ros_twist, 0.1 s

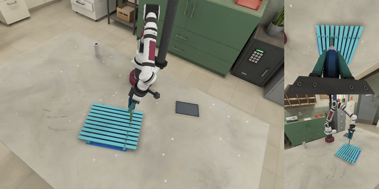R 342 143 162, 8 -24 -97, 94 34 0, 34. Camera 809 435 902, -59 -30 -75, -54 84 9

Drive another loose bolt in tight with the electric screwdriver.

twist: {linear: {x: 0.052, y: 0.020, z: 0.003}, angular: {x: 0.00, y: 0.00, z: 0.00}}
gripper: {position: 0.000}
